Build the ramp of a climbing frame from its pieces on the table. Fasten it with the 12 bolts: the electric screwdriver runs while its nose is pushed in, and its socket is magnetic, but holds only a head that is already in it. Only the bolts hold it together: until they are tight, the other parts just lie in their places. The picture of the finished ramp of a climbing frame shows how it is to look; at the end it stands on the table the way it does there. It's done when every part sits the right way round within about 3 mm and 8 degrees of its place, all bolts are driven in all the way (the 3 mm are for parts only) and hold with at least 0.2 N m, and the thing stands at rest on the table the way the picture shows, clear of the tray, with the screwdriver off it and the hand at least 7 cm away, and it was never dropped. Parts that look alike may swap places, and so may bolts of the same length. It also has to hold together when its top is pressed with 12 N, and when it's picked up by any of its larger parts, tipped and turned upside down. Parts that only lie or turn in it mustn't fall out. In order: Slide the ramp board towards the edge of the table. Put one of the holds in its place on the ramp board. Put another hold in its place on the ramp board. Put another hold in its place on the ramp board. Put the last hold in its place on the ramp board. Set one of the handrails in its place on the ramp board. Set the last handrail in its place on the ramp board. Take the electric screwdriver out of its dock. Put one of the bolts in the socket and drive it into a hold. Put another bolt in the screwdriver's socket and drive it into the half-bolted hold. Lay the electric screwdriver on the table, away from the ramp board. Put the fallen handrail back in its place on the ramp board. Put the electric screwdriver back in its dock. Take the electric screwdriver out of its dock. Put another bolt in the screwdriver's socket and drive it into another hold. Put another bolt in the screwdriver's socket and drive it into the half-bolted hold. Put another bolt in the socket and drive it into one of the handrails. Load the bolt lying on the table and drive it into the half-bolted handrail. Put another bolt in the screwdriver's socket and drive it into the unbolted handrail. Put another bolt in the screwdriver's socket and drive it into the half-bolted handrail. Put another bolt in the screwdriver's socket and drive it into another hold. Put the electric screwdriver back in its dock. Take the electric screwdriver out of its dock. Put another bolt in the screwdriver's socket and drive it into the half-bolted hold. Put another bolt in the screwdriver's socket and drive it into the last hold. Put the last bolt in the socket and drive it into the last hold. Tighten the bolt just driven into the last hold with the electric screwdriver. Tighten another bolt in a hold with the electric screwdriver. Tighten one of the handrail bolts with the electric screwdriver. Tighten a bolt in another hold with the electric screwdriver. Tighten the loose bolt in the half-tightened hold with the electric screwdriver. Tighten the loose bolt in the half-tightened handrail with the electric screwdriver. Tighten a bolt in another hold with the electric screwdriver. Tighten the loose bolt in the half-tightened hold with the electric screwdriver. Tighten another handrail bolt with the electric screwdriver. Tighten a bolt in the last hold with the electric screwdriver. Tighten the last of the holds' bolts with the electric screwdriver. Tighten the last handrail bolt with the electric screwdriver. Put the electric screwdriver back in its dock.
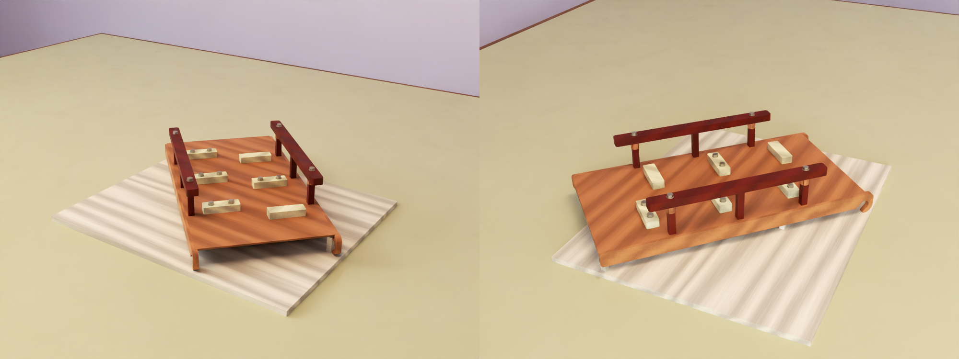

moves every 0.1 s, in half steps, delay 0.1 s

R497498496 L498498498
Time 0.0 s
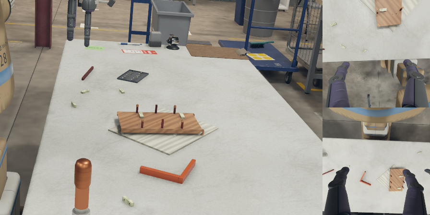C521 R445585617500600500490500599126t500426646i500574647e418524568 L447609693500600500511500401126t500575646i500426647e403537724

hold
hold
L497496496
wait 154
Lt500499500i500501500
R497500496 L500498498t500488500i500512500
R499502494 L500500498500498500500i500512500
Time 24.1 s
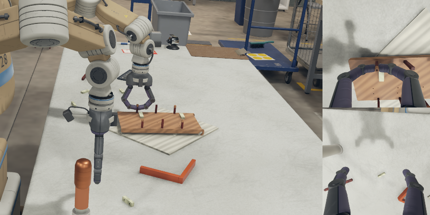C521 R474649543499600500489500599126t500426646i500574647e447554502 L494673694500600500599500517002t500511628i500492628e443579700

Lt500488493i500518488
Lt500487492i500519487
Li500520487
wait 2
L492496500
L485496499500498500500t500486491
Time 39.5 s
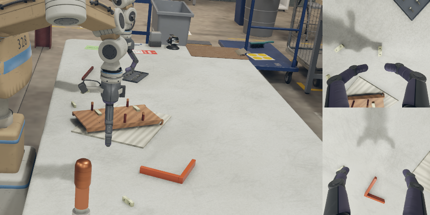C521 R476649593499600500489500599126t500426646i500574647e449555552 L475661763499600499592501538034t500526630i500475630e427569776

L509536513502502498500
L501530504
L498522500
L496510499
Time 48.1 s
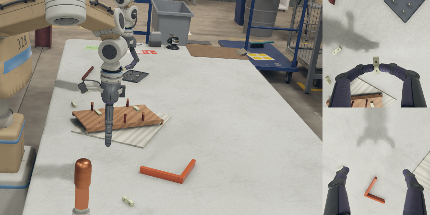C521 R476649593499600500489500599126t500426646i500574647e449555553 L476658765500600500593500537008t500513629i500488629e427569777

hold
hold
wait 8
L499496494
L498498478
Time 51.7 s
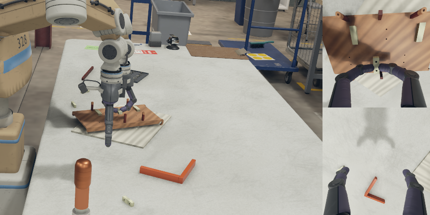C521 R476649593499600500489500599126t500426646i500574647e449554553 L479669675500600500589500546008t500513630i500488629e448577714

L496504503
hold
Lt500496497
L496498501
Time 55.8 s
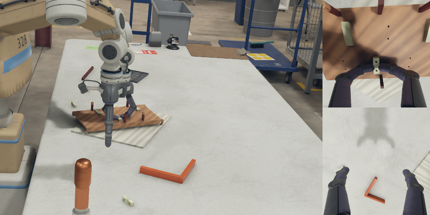C521 R476649593499600500489500599126t500426646i500574647e449554553 L479675675500600500589500546008t500513629i500488629e448581712

hold
Lt500495498
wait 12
Li500507497
hold
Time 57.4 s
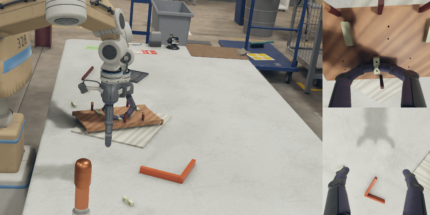C521 R476649593499600500489500599126t500426646i500574647e449554553 L479675675500600500589500546007t500512630i500489629e448581713

hold
hold
hold
L496498503
L496496503
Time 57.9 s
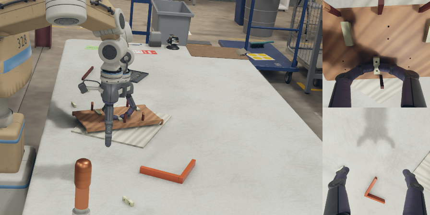C521 R476649593499600500489500599126t500426646i500574647e449554553 L479675675500600500589500546007t500512630i500489629e448581713

hold
L496494503
hold
L496498503
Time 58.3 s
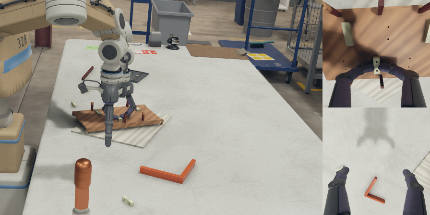C521 R476649593499600500489500599126t500426646i500574647e449554553 L479675675500600500589500546007t500512630i500489629e448581713

hold
L498500502
hold
L496498503t500495497
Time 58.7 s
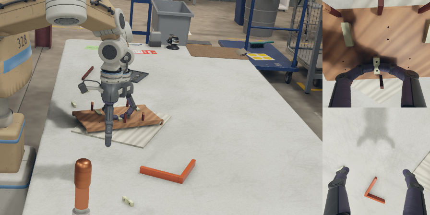C521 R476649593499600500489500599126t500426646i500574647e449554553 L479675675500600500589500546007t500512630i500489629e448581713

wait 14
Li500506497
hold
hold
hold
hold
hold
Lt500497498i500504498
Lt500499500i500501500
Lt500502500i500499500
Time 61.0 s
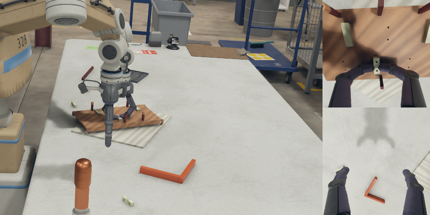C521 R476649593499600500489500599126t500426646i500574647e449554553 L479675675500600500589500546007t500512630i500489629e448581713

Lt500504500i500497500
Li500497500
hold
hold
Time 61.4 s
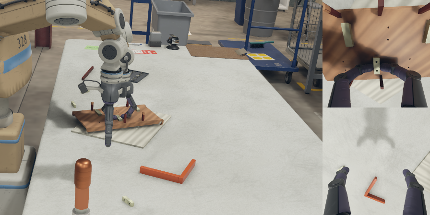C521 R476649593499600500489500599126t500426646i500574647e449554553 L479675675500600500589500546013t500516630i500486630e448581713

hold
Lt500503500i500496501
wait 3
Lt500503500i500497500
hold
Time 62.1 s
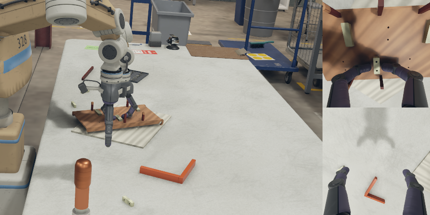C521 R476649593499600500489500599126t500426646i500574647e449554553 L479675675500600500589500546021t500519630i500482631e448581713

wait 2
Lt500501500i500498500
L498494500
L498486500t500502500i500498500
L496476503
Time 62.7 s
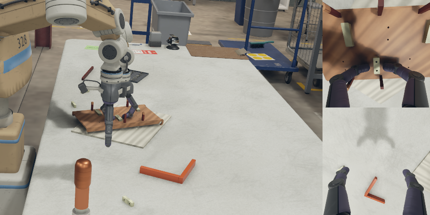C521 R476649593499600500489500599126t500426646i500574647e449554553 L479675675500600500589500546027t500522630i500478631e448581713

L497468505
L498466502
L498470502
L496476503
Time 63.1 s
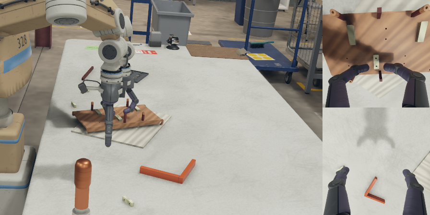C521 R476649593499600500489500599126t500426646i500574647e449554553 L480670675500600500589500546030t500524630i500477631e448577714

L496482501
hold
hold
hold
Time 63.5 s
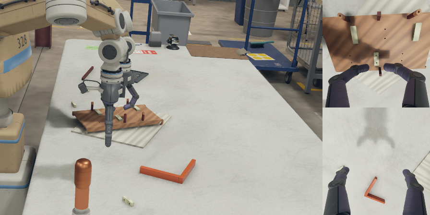C521 R476649593499600500489500599126t500426646i500574647e449554553 L479667675500600500589500546030t500524630i500477631e448575714

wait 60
Li500499500
L496496503t500502500i500498500
L496494503
L494484509500502500500
L489472516500504500500
L480468536500512500500
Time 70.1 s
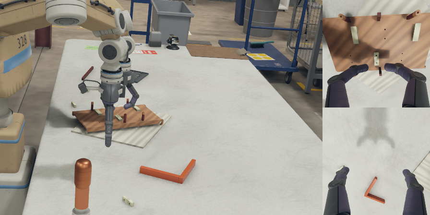C521 R476649593499600500489500599126t500426646i500574647e449554553 L479666676500600500589500546033t500525630i500475631e448574715

L468472559500522500500
L458480581498532500500
L451492597500538502500
L448498603500540502500
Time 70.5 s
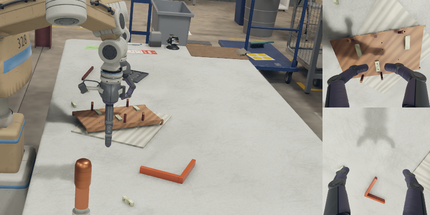C521 R476649593499600500489500599126t500426646i500574647e449554553 L474660686501600500594499533034t500526630i500475631e448569729

L446498604500540502500
L450496601500540502500
L450496603500542502500
L452496603500540502500e453486586
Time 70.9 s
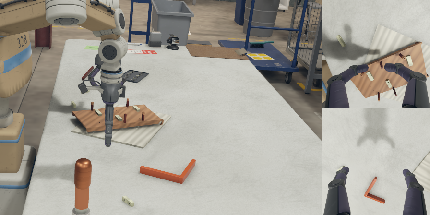C521 R476649593499600500489500599126t500426646i500574647e449554552 L464660707501600500600499505034t500526630i500475631e443566751

L453496607500542502500
L453496605502542502500
L448496603502540500500
L448496600500540500500
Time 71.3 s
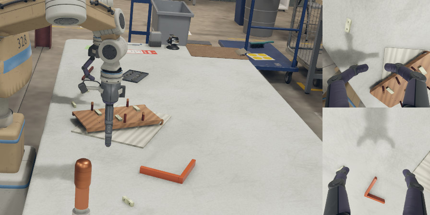C521 R476649593499600500489500599126t500426646i500574647e449554552 L456660726500600500598500479034t500526630i500475631e431564770

L450498599500540502500
L452504592502536502500
L462512576502530500500
L472522554502522500500
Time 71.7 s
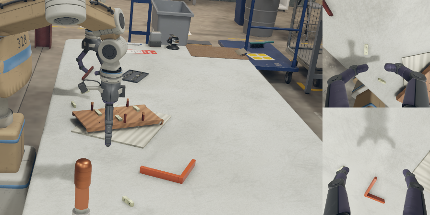C521 R476649593499600500489500599126t500426646i500574647e449554553 L445660749500600500587500450034t500526630i500475631e414566786

L483532530502514502500
L492534512
L496530501500502500500
L498520498
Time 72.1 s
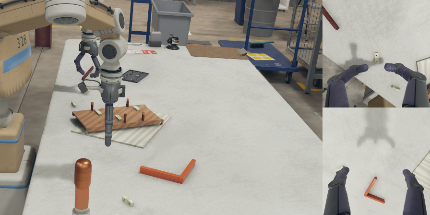C521 R476649593499600500489500599126t500426646i500574647e449554553 L441666757500600500580501441034t500526630i500475631e409571790

L500510498
hold
hold
hold
